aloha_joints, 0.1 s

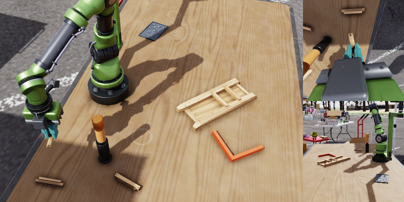R joints 43 20 -64 113 2 69 -58, -47 -354 150, 0 -1 -100, -98 -21 0, 10. Camera 374 -795 888, -16 65 -74, 97 24 1
[0.744, 0.345, -1.121, 1.980, 0.032, 1.206, -1.008, 0.11]

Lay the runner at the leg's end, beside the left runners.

[0.596, 0.217, -1.190, 1.917, -0.167, 1.357, -0.930, 0.08]
